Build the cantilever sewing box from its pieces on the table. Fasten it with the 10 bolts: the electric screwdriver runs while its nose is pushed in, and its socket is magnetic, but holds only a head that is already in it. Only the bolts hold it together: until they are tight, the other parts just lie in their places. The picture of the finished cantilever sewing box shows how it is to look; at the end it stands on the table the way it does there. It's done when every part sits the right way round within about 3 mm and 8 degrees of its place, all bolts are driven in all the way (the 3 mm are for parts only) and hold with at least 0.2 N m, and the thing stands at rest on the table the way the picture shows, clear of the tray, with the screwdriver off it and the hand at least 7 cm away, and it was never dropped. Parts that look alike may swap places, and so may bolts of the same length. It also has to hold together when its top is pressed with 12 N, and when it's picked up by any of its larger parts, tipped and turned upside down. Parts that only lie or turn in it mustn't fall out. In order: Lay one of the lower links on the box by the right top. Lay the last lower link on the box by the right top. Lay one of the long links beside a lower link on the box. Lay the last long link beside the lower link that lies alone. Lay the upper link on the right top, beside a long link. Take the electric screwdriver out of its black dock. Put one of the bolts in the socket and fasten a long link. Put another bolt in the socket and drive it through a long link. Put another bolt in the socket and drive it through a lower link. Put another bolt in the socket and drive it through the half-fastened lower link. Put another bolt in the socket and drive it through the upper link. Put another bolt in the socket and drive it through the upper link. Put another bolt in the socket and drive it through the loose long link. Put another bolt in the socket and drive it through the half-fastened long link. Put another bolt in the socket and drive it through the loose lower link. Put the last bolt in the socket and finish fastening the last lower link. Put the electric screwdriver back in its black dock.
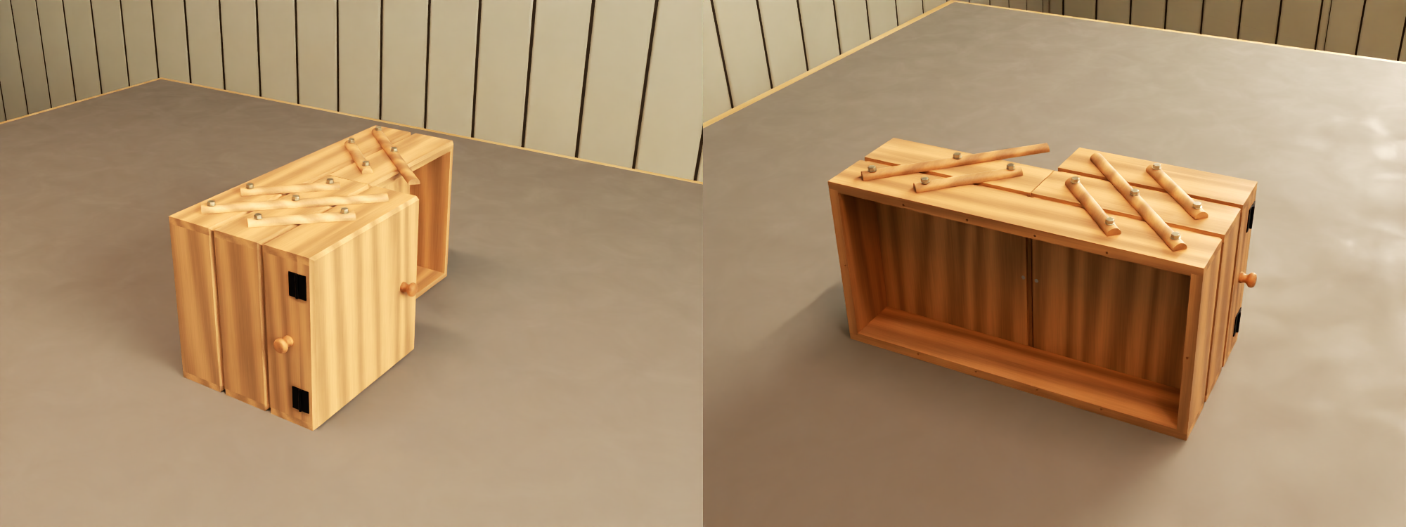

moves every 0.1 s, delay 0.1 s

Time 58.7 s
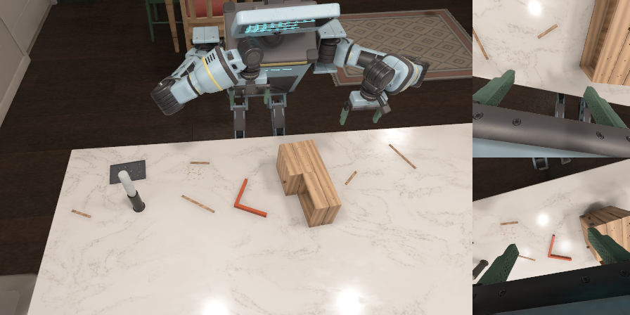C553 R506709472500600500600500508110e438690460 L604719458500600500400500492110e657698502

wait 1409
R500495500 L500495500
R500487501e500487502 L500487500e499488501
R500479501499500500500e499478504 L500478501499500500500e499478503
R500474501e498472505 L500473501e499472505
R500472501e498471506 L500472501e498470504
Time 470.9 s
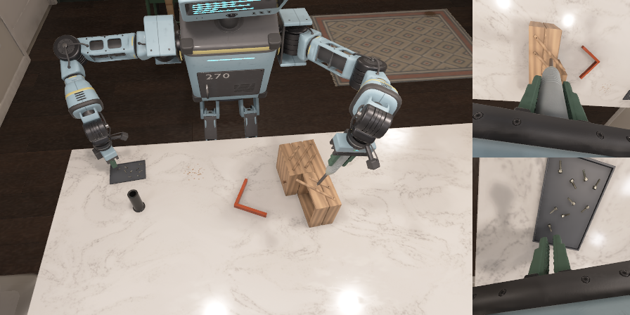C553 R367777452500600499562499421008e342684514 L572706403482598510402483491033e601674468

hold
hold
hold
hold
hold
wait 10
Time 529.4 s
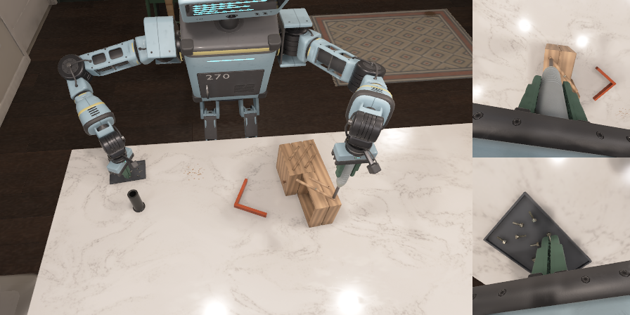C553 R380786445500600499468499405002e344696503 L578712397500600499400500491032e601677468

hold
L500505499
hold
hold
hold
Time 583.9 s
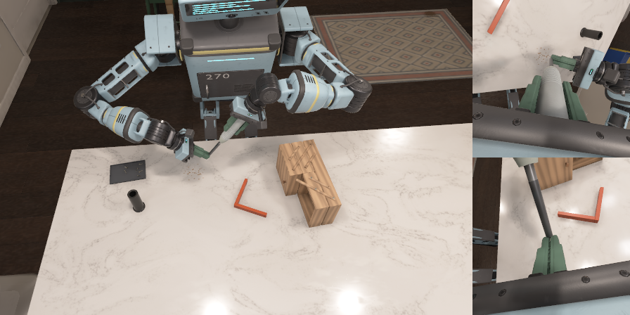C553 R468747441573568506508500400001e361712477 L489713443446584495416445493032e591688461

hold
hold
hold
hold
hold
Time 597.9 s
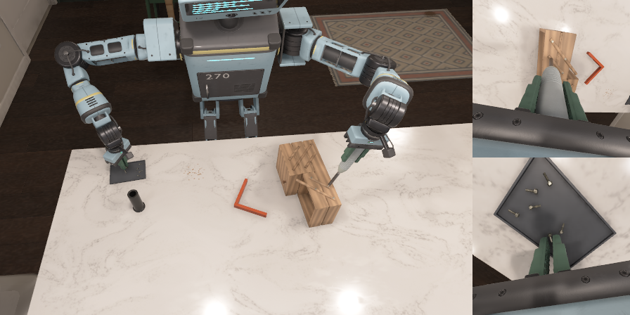C553 R375786456500600499460499408007e342688511 L584710409478598498403478491032e615681481

L500503500500500499500
R499502500500500500492 L499502500500500497500
L495502499501500495500
L491501499501500493500
L490498498501500493500
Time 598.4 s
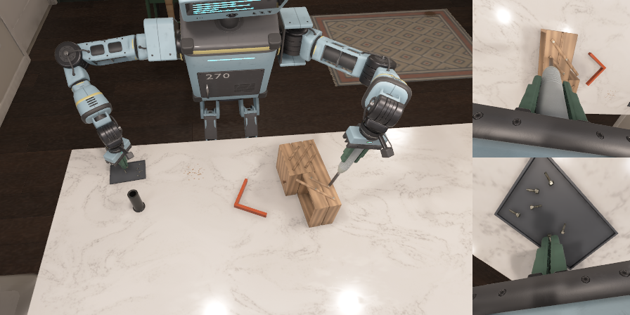C553 R375786457500600500460500408002e342688511 L583711409481598498402481491032e614681480

L490497499501500493500
L490497499500500493500
L490498499500500493500e494492494
L490499499501500494500
L492499499500500495500e495491496
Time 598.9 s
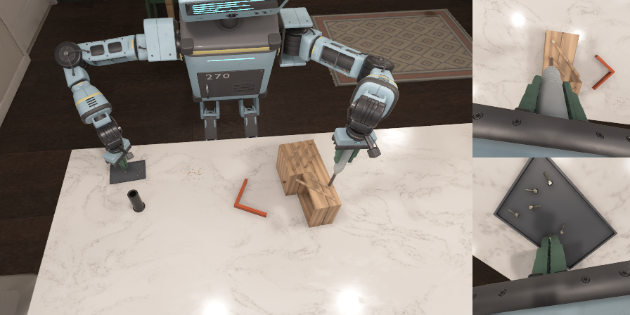C553 R375786456500600500460500408002e342688511 L578710408494600499401494491032e611678476

L495499500
L497499500500500499500
Le499497500
L499499500
hold
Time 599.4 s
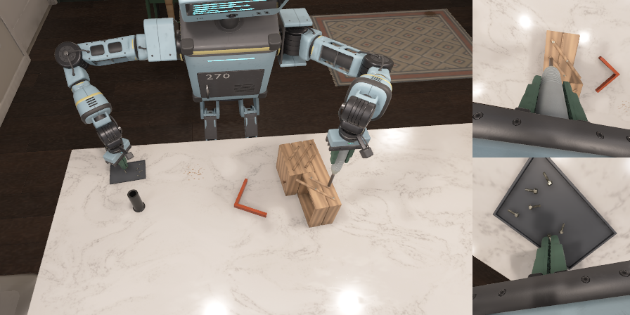C553 R375786456500600499460499408002e342688511 L576710408500600499400500491032e609676475

L500501500500500501500
hold
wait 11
L499501500
L499503500
L499504500
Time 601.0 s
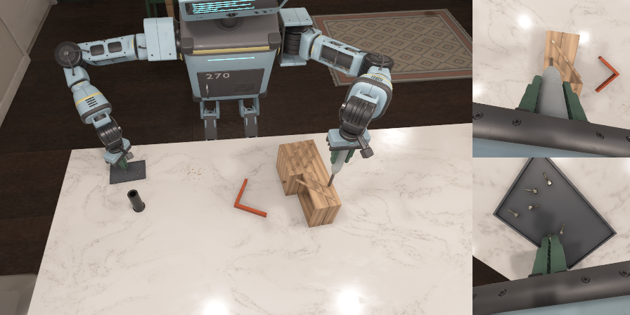C553 R375786456500600499460499408002e342688511 L576711408500600499400500491032e609675475

L499504499
L499504499
hold
L499504500
hold
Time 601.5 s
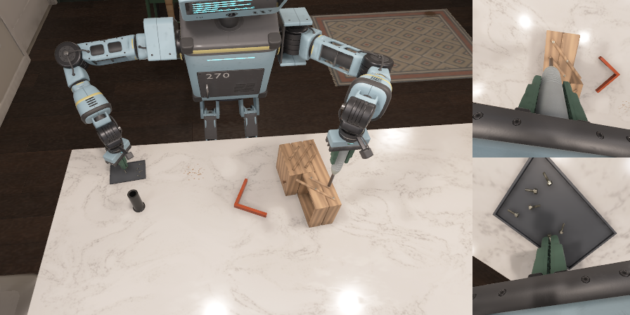C553 R375786456500600499460499408002e342688511 L576711408500600499400500491032e609676475

L499505500
hold
hold
hold
L500505499
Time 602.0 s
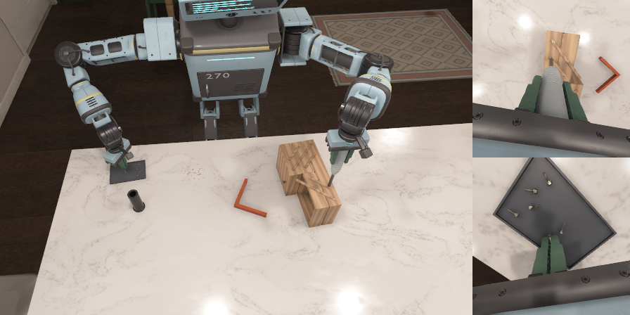C553 R375786456500600499460499408002e342688511 L576711408500600499400500491032e609676475

hold
hold
hold
hold
L499505500
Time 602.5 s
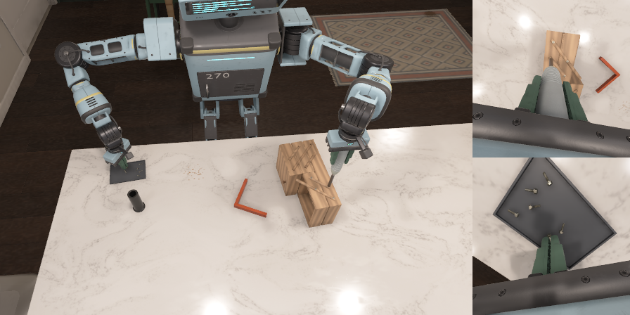C553 R375786456500600499460499408002e342688511 L576712408500600499400500491032e609676475

hold
hold
hold
L499505499
hold
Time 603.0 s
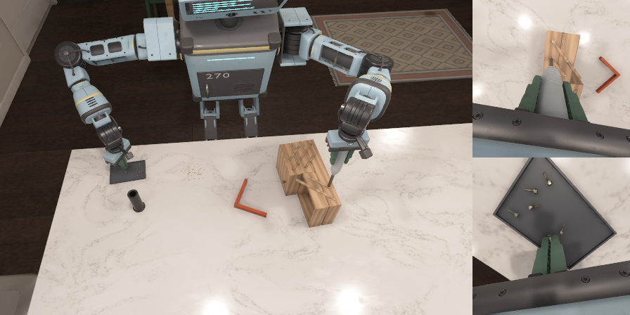C553 R375786456500600499460499408002e342688511 L576712408500600499400500491032e609676475

hold
hold
L499505500
hold
hold
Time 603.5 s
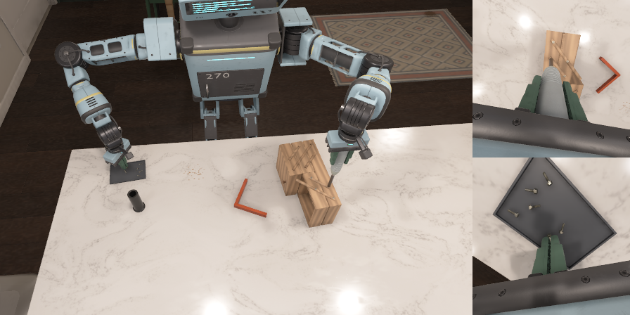C553 R375786456500600499460499408002e342688511 L576712408500600499400500491032e609676475

L499505499
hold
hold
hold
L499505500
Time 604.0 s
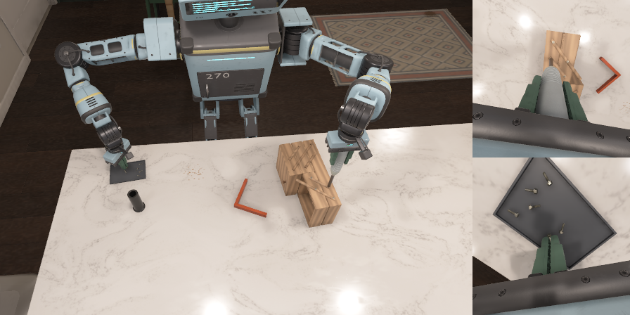C553 R375786456500600499460499408002e342688511 L576712408500600499400500491032e609676475

hold
hold
L500505499
hold
L499505500
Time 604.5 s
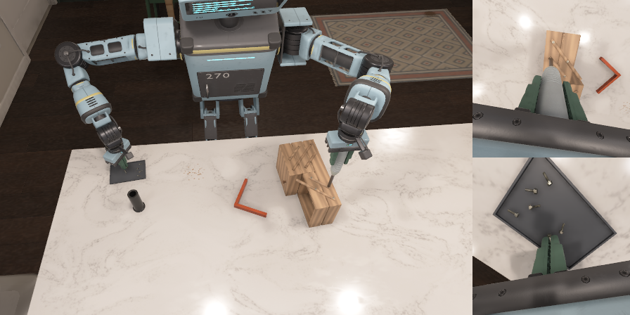C553 R375786456500600499460499408002e342688511 L576712408500600499400500491032e609676475

L499505500
hold
hold
hold
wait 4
Le495535492
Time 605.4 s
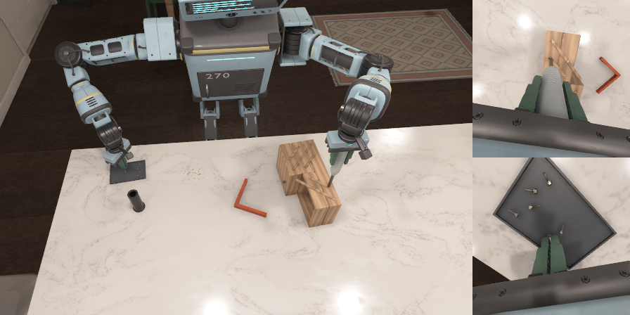C553 R375786456500600499460499408002e342688511 L576713408500600499400500491032e610676476

hold
L500506499
hold
hold
hold
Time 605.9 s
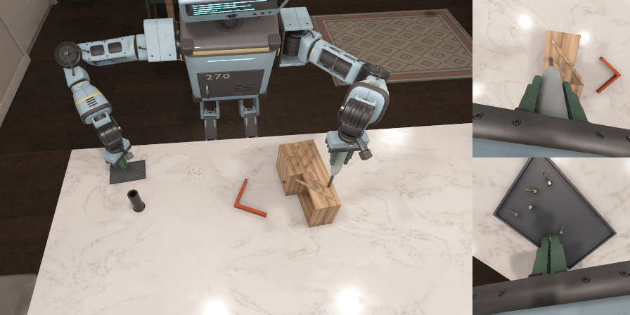C553 R375786456500600499460499408002e342688511 L576713408500600499400500491032e608685473

hold
hold
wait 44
R500500500 L499496500500498501500e501494501
R500498501 L498483501500496501500e501481502
R500494501 L493476504e501476502
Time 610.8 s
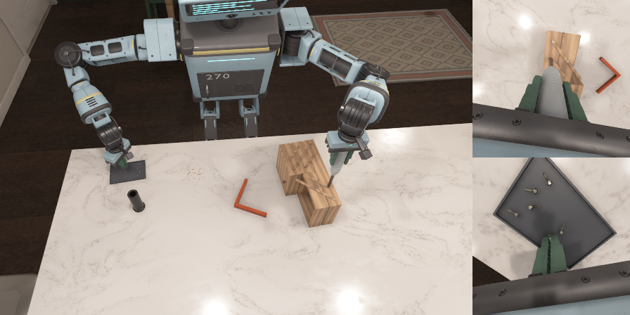C553 R375786456500600499460499408002e342688511 L576712408500600499401500490032e608684473

R501490500 L488475507500502503500e500477502
R505486500500499499500 L479484510500504504500e500483503
R509483498500499498500 L470487512499502506500e501482505
R517485498500497496500 L462498516500500507500
R526484496500495494500 L456502518499500509500e502500502
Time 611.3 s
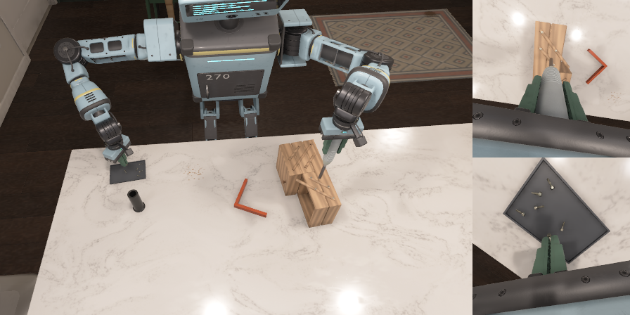C553 R377780456501600499461500408002e342685513 L566702412494600498401494491032e608673475

R536485494501494492500 L453506519499500510500
R546485492500493490500 L452505520499500510500
R551486492500492489500 L451504519500501510500
R552487493500491489500 L450505518500501510500
R552487492499491488500e506515479 L449504519499500511500
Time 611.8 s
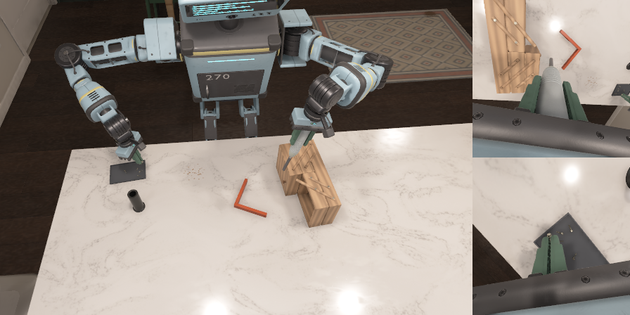C553 R398772453517599500472505404002e343690508 L541705423477597497403477492032e608675474

R551487491499492488500 L449504520499500511500
R551485490498492489500 L450503521499500510500
R553486492498492489500 L450504522500500510500
R552486491497492488500 L451503521499500510500
R551487490497492488500e515517472 L453504520499500510500
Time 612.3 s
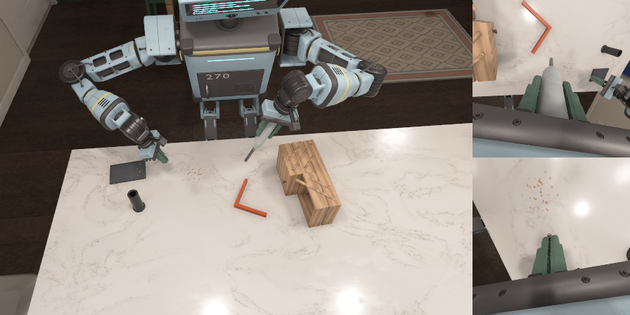C553 R426764448536593502489507401002e347699495 L514707433459591496409459492032e602679469

R549488490497492488500 L457505518499500509500
R549487490497493489500 L461507515500500508500
R545485492497494490500 L469508511500500506500
R539485493498495492500 L479510506
R531487495498496494500 L488507502499500502500
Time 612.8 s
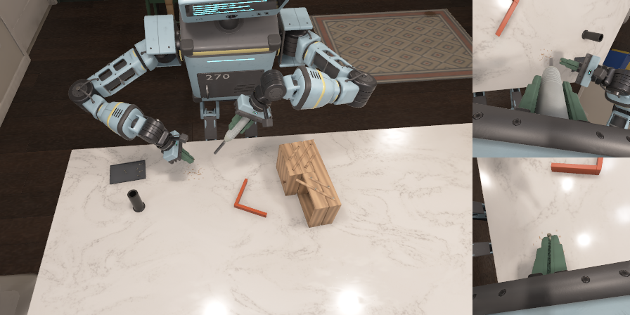C553 R453757443555584504504502400002e357709481 L492711442447585495416447492032e594684462

R522490497499498496500 L494505500
R514493499499499498500 L498503500
R507495500
R503497501
hold
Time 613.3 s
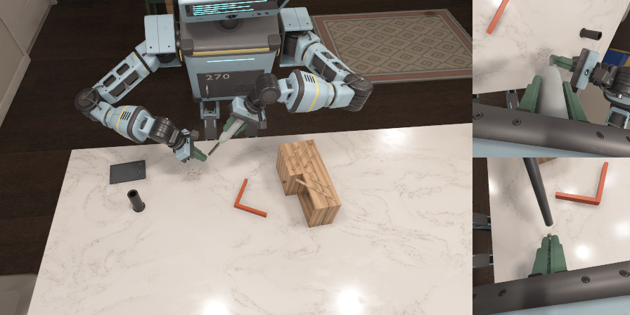C553 R464752442560580505509499400002e363712474 L488714443445584495417445492032e592686461

L500499500
hold
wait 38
R501499500
R502498499
R503497498
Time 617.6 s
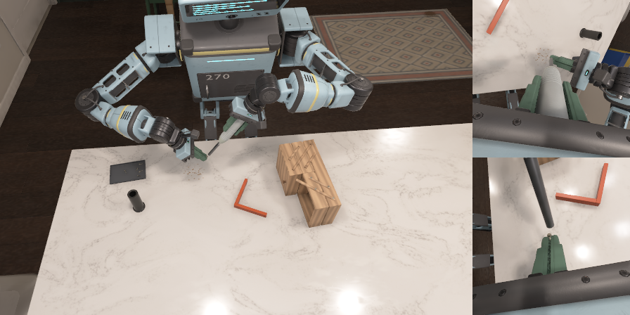C553 R464751442560580505509499400002e363712474 L488714443445584494417445492032e592686461

R503495497
R503494497
R504494498
R503495500
R502496500
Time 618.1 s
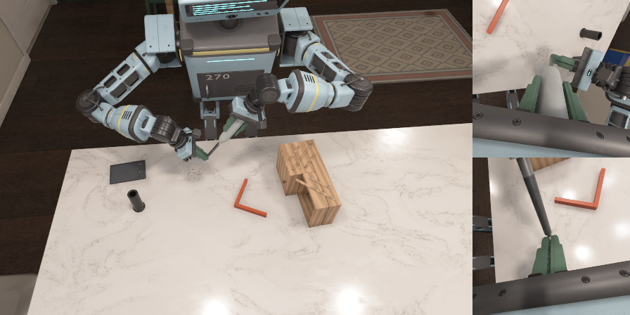C553 R466749440560580505509499400002e364712472 L488714443445584494417445492032e592686461

R501497500
R501497500
R500497501
R500497501
R500498500500500498500
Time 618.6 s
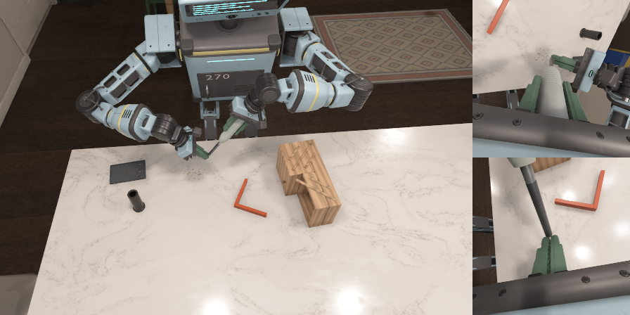C553 R466747441559580505509499400002e365711471 L489714443445584495417445493032e592686461

R501498500500500496500e497497504
R502498500501500493500
R503498500501500489500
R504497501501500488500
R505495500500500491500
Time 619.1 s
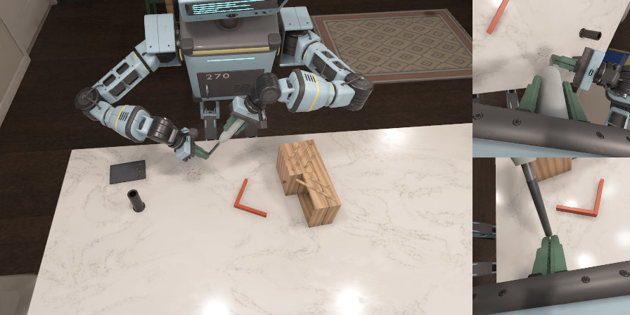C553 R467747441568573506509500400002e363711474 L489713443445584495417445492032e592686461

R504495500
R503496501500500498500
R502497501
R500499501
R499500501
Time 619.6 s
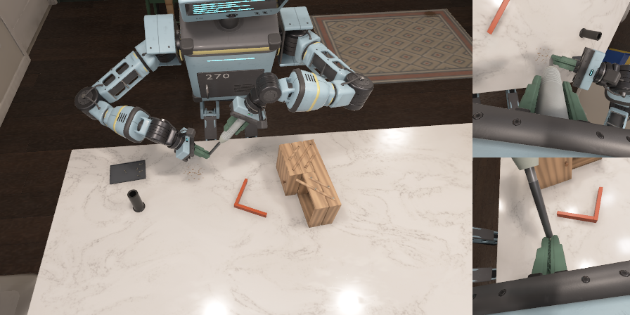C553 R468746441572569505508499400002e361712476 L489713443445584495417445492032e592685461

R498501501
R499501500
hold
hold
hold
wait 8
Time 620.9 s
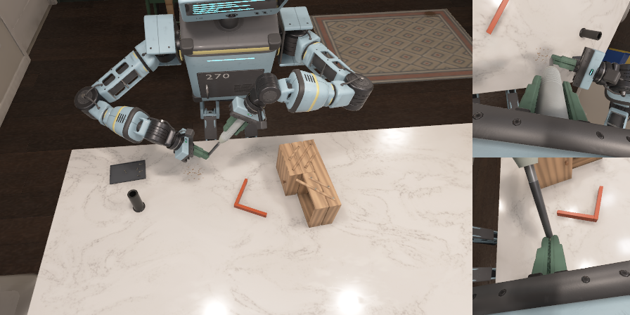C553 R467747441572569506509499400002e361712477 L489714443445584495417445492032e592686461

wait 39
R499499501500500500514 L499499500
R499499501500500500507
hold
hold
R500501500
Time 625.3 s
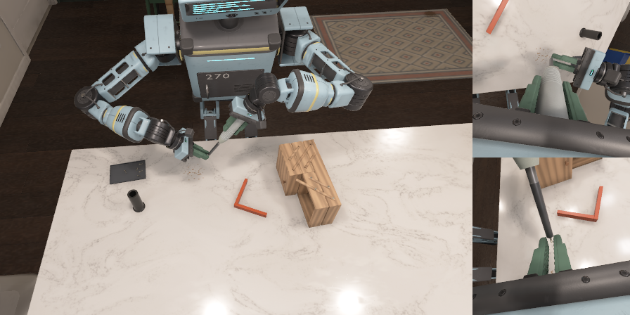C553 R467746441572569506508499400009e361712477 L488714443445584495417445492032e592686461

R499502500 L501499500
R498503500 L502498500
R495505500 L506495500
R492507501499499501500 L510493500500500499500
R484511502496496503500 L518493501499500497500
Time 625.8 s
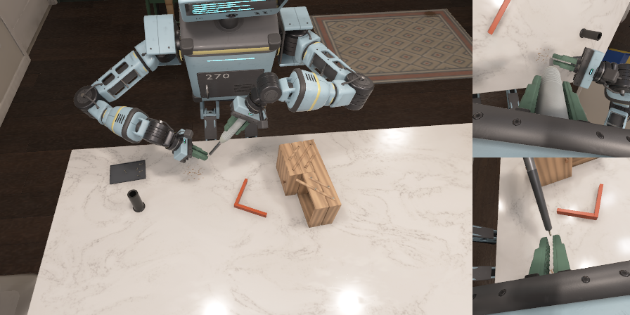C553 R465748441572569506509499400007e360712478 L490713443446584494417445492032e593685462

R475515503494494506500 L525493501499499495500
R465517505492491509500 L535493502498499493500
R458519506490488512500 L542492503498499492500
R451520508489486514500 L548491503497499490500
R447519509488485515500 L550491503498499489500e525486522
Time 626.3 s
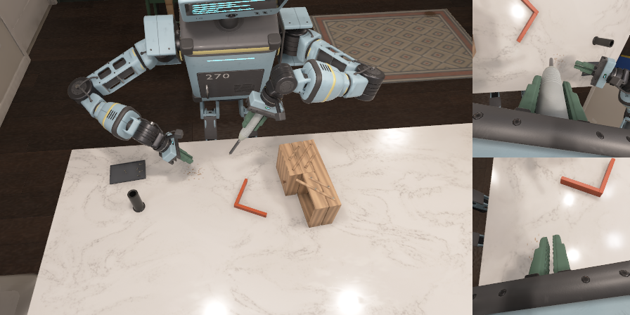C553 R448757443559580505526487404007e354708485 L508709444456589491411456493032e602681468

R445517507489484515500 L550491502498499489500
R446516506490483515500 L548492502497499489500
R447516506491482516500 L547491502497499489500
R448518509492482516500 L546493503498498489500
R449517509494482516500 L541495503498498490500e516494522
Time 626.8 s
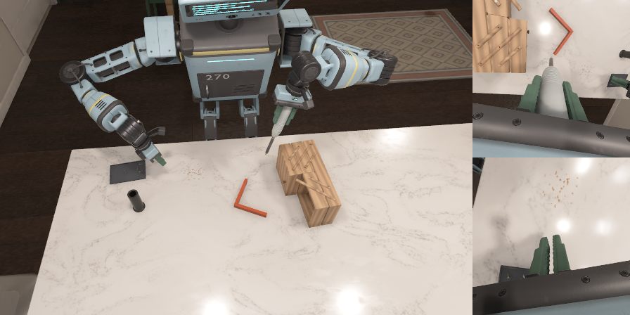C553 R418766447533594503559482421007e347699497 L534705445476596486404474492032e614676480

R448515508495482516500 L536498502498499492500
R452513506495483515500 L528501501499500494500
R457514507497485513500 L519505501500500496500
R467511504498488510500 L510503501499500497500
R475510504499491508500 L504503500
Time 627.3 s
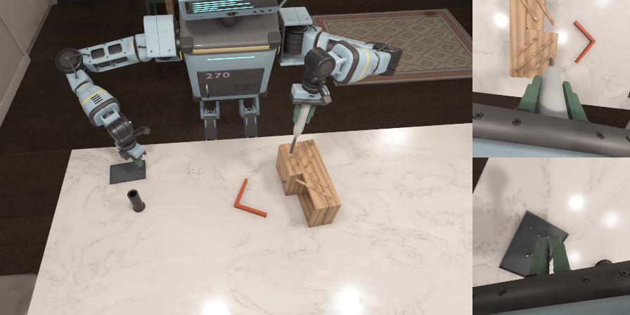C553 R393774451506600501583495445007e344692505 L550705446488598483401486491032e621676490

R486508502499495505500
R494505500499498502500 L500500500
hold
R500501500
hold
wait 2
